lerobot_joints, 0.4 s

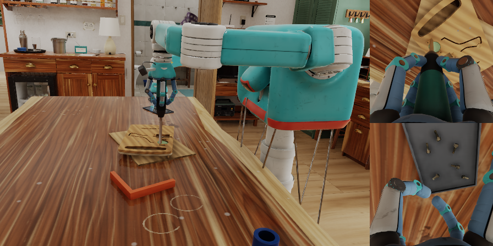R joints 37 76 -45 97 -102 81 52, 425 -468 795, -1 -3 -100, -91 41 0, 8, tips 0 -11 111, 96 0 108, 0 10 111, -93 0 111. L joints 88 28 -68 92 -90 94 83, 436 28 944, 0 -1 -100, 100 3 0, 24, tips 0 19 123, 19 0 123, 0 -19 123, -20 0 123. Torso joints 401. Base. Camera 477 953 1166, -12 -95 -30, -99 12 5
{"right_j1.pos": 37.0, "right_j2.pos": 75.7, "right_j3.pos": -45.1, "right_j4.pos": 96.9, "right_j5.pos": -101.7, "right_j6.pos": 80.9, "right_j7.pos": 51.6, "right_grip.pos": 6, "right_thumb_x.pos": 0.0, "right_thumb_y.pos": -10.7, "right_thumb_z.pos": 111.0, "right_index_x.pos": 96.3, "right_index_y.pos": 0.0, "right_index_z.pos": 108.4, "right_middle_x.pos": 0.0, "right_middle_y.pos": 10.5, "right_middle_z.pos": 111.3, "right_ring_x.pos": -93.5, "right_ring_y.pos": 0.0, "right_ring_z.pos": 111.0, "left_j1.pos": 88.5, "left_j2.pos": 28.5, "left_j3.pos": -68.2, "left_j4.pos": 92.3, "left_j5.pos": -90.4, "left_j6.pos": 93.9, "left_j7.pos": 82.6, "left_grip.pos": 19, "left_thumb_x.pos": 0.0, "left_thumb_y.pos": 18.9, "left_thumb_z.pos": 122.6, "left_index_x.pos": 18.5, "left_index_y.pos": 0.0, "left_index_z.pos": 122.8, "left_middle_x.pos": 0.0, "left_middle_y.pos": -18.9, "left_middle_z.pos": 123.0, "left_ring_x.pos": -19.6, "left_ring_y.pos": 0.0, "left_ring_z.pos": 122.8, "t1.pos": 401.4, "forward.pos": 0.0, "left.pos": 0.0, "turn_left.pos": 0.0}

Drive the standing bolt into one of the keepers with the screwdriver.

{"right_j1.pos": 37.0, "right_j2.pos": 75.7, "right_j3.pos": -45.1, "right_j4.pos": 96.8, "right_j5.pos": -101.7, "right_j6.pos": 80.9, "right_j7.pos": 51.6, "right_grip.pos": 6, "right_thumb_x.pos": 0.0, "right_thumb_y.pos": -10.8, "right_thumb_z.pos": 110.9, "right_index_x.pos": 97.1, "right_index_y.pos": 0.0, "right_index_z.pos": 108.0, "right_middle_x.pos": 0.0, "right_middle_y.pos": 10.6, "right_middle_z.pos": 111.2, "right_ring_x.pos": -96.6, "right_ring_y.pos": 0.0, "right_ring_z.pos": 107.9, "left_j1.pos": 88.3, "left_j2.pos": 28.5, "left_j3.pos": -68.5, "left_j4.pos": 92.6, "left_j5.pos": -90.9, "left_j6.pos": 93.5, "left_j7.pos": 82.8, "left_grip.pos": 8, "left_thumb_x.pos": 1.0, "left_thumb_y.pos": -6.0, "left_thumb_z.pos": 106.6, "left_index_x.pos": -17.5, "left_index_y.pos": -6.0, "left_index_z.pos": 96.8, "left_middle_x.pos": 6.0, "left_middle_y.pos": 20.1, "left_middle_z.pos": 91.0, "left_ring_x.pos": 17.4, "left_ring_y.pos": -6.0, "left_ring_z.pos": 92.9, "t1.pos": 401.3, "forward.pos": 0.2, "left.pos": 0.0, "turn_left.pos": 0.0}
